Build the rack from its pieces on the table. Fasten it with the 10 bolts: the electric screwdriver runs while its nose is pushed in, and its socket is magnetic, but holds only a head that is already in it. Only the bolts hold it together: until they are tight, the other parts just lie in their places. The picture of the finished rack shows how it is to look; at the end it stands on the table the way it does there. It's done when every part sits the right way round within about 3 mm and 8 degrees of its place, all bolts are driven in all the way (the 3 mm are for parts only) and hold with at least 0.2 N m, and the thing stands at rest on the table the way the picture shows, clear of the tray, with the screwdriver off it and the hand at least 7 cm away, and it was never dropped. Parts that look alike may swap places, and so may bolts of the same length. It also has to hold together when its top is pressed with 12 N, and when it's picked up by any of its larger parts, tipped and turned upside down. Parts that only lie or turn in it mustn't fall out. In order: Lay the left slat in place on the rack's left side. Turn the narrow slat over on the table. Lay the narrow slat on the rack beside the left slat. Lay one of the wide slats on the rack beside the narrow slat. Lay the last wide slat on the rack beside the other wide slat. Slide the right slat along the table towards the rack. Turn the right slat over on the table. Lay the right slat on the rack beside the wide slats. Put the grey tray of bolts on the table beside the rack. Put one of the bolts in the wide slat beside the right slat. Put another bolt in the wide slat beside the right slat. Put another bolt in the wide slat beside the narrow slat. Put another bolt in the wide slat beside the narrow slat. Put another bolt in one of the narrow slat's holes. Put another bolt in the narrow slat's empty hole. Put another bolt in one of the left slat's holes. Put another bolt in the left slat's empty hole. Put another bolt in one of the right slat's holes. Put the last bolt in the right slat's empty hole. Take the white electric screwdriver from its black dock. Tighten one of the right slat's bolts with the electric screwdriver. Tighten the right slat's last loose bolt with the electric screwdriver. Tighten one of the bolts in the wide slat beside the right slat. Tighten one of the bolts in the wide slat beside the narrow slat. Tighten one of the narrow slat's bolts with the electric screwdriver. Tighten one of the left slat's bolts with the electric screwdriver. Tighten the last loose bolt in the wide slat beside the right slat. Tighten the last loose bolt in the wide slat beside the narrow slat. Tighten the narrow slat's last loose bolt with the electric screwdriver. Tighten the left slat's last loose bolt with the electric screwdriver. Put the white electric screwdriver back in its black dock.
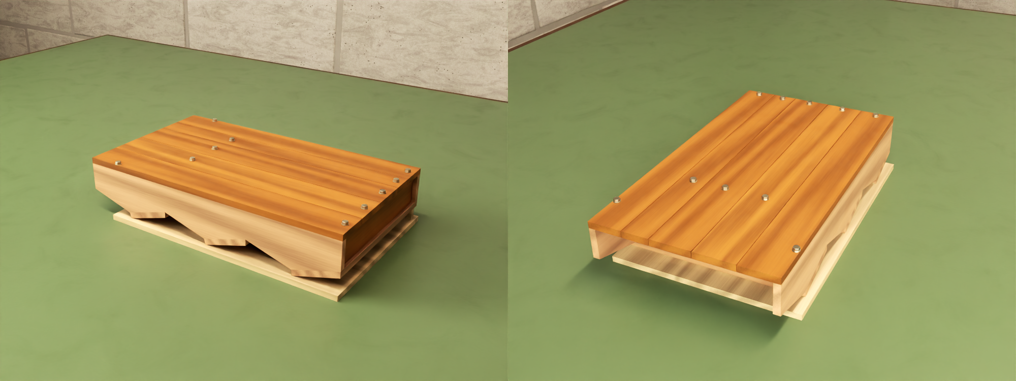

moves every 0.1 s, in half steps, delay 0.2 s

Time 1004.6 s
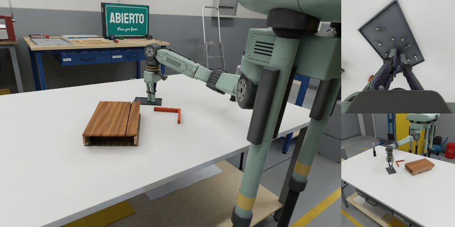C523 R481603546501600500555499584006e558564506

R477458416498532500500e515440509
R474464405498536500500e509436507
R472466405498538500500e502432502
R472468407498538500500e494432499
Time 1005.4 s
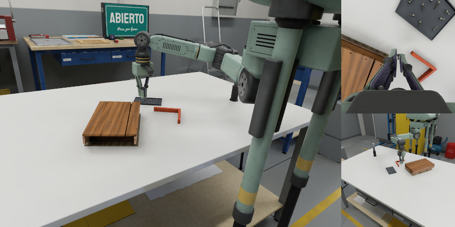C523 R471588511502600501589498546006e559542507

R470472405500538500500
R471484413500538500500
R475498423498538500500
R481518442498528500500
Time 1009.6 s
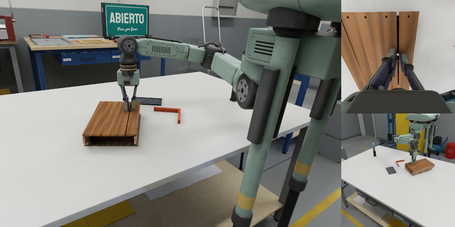C523 R462590481503600499600498507011e547541505

hold
hold
hold
hold
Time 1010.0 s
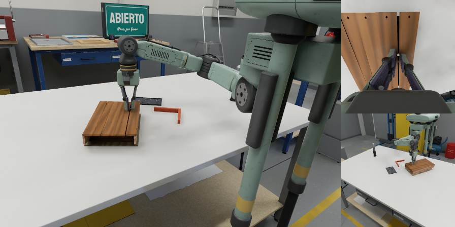C523 R462590482502600499600498507011e545552505

hold
hold
hold
hold
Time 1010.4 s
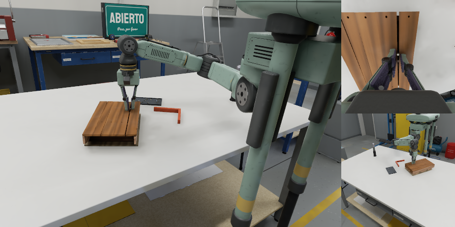C523 R462590481503600499600497507011e545552505

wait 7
R500502500
R500504500
R500504500
R500504500
hold
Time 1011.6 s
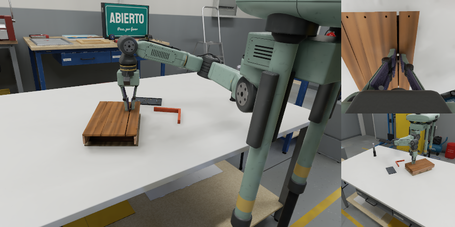C523 R462591481503600499600498507011e545552505

hold
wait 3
Re492534497
hold
hold
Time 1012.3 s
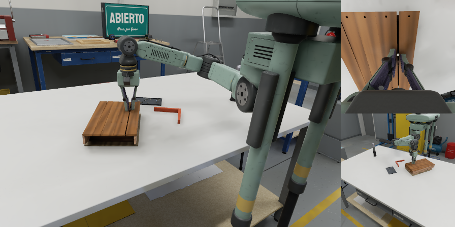C523 R462591481503600499600497507011e544554505

hold
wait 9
R500502500500500500496
hold
hold
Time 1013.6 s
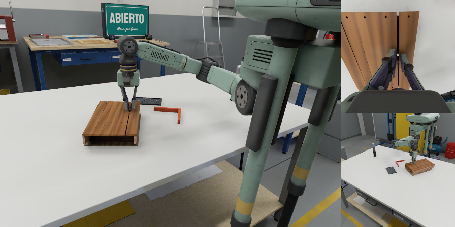C523 R462591482503600499600497507011e544556504

hold
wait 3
R498498500
R498496500
R500490498
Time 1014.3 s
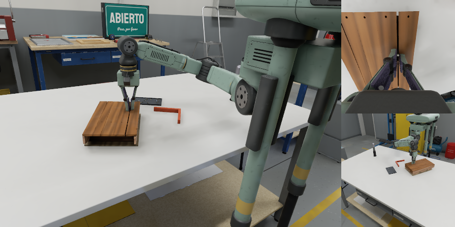C523 R462591482503600499600497507006e544556504

R500486498
R500484500
R500484502
hold
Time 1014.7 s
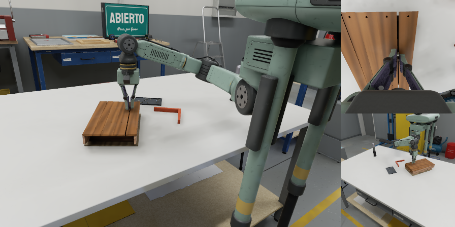C523 R462589481502600499600498507006e543555504

R500496500
hold
hold
Re479562490
hold
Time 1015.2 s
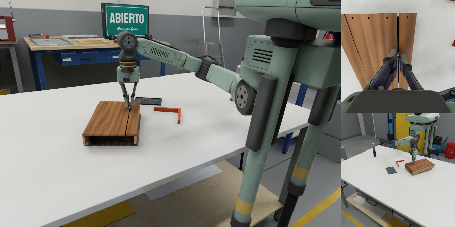C523 R462587481503600499600497507006e543554504

hold
hold
hold
hold
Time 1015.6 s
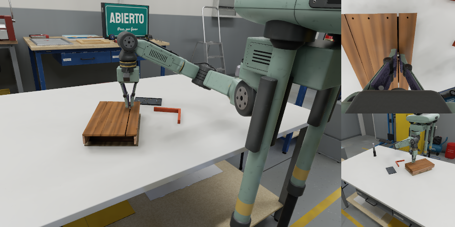C523 R462587481502600499600498507006e541562503

hold
hold
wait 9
R500492504e504484502
R497480510e508460505
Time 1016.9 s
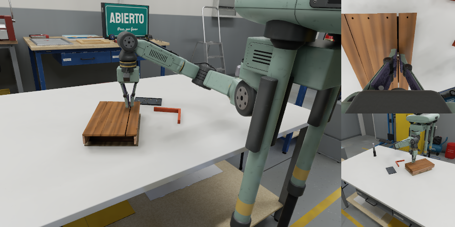C523 R462587481503600499600497507006e540562503

R492476527e513442507
R482482549500500502500e516434505
R476492566500500504500e514436503
R476496572e512434499
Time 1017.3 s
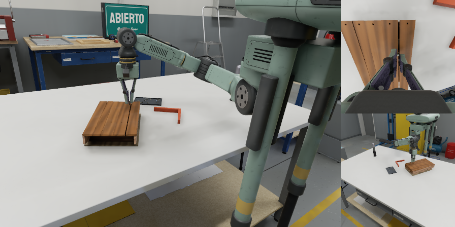C523 R460584487502600499600498507006e542552504

R481506561e506452497
R482508545502500504500e502462496
R490514525
R497518510
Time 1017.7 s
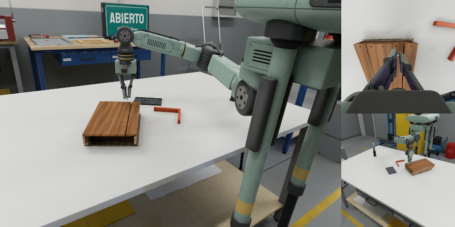C523 R455584500501600499600499507006e544540504

R500512502
hold
hold
hold
